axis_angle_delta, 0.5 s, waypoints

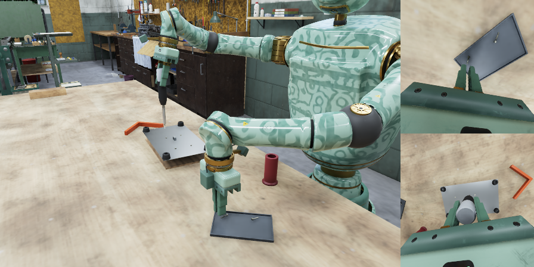R 581 -340 1029, 26 1 -96, 0 -100 -1, 31. L 624 124 796, -1 1 -100, -1 100 1, 7. Base. Camera 958 655 1251, -44 -82 -37, -88 48 -2

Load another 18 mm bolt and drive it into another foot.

right position: 2.9 -12.3 -0.4; rotation: -0.87 -0.16 -0.46 0.3; gripper: 0.0
left position: -0.1 -0.1 -0.1; rotation: -0.37 0.26 0.89 0.2; gripper: 0.9
base: 0.0 0.0 0.0
